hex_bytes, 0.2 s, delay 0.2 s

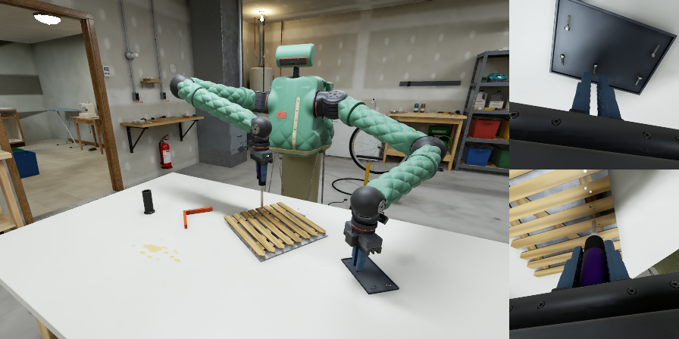R 28 350 977, 2 100 0, -45 0 89, 29. L 312 504 626, 0 100 0, 24 0 -97, 10. Base. Camera 539, 0 31 95, 100 0 0

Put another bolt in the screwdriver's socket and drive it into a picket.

7E9801816800800800D2C8007F781C800800800E7F800800800
